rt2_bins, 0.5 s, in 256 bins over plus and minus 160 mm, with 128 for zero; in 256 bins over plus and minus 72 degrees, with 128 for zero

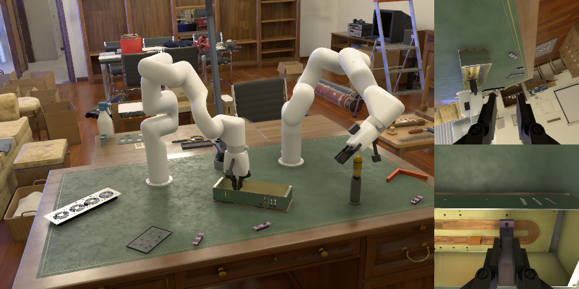R 337 -28 71, 0 0 -100, -57 -82 0, 15. L 569 317 234, 1 -76 -65, 92 -24 29, 26. Camera 1867 -446 856, -91 20 -36, 23 97 -5

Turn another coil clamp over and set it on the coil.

0 128 128 125 128 128 128 255 132 222 128 161 143 155 182
